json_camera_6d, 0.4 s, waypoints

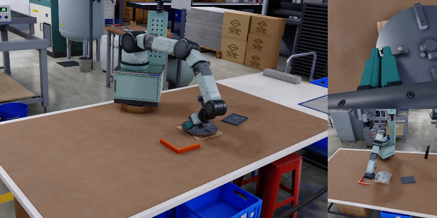R 126 81 1796, -46 38 80, 83 -15 54, 6. Camera 739, 7 -94 -35
{"arm": {"position": [0.126, 0.081, 1.796], "rotation": [-0.324, -0.913, 0.248, 0.827, -0.147, 0.542], "gripper": 0.006}}

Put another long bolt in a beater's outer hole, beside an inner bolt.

{"arm": {"position": [0.126, 0.083, 1.797], "rotation": [-0.324, -0.913, 0.248, 0.827, -0.147, 0.542], "gripper": 0.000}}
